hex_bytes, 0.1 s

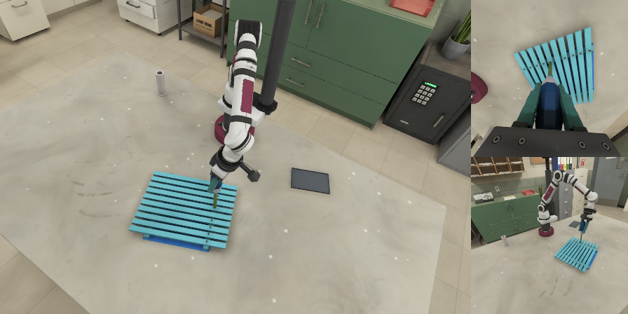R 2 744 529, -21 97 14, -54 0 -84, 34. Camera 902, 7 75 65, 100 -9 0

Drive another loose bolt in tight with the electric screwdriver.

7FF7FE8007DF80C79FFFF
